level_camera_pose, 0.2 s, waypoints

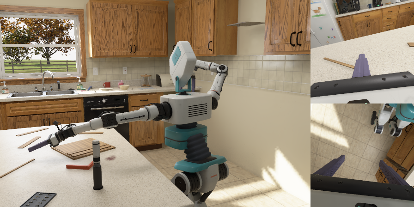R 262 282 2284, 0 100 0, -80 0 -60, 128. L -748 527 1581, -90 37 -23, -24 2 97, 0. Base. Camera 594, 0 16 99, 100 1 0
R566571821500600500420500440128 L313632645410537477476502597000 B500500500

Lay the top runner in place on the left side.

L311637644415541467464500593000
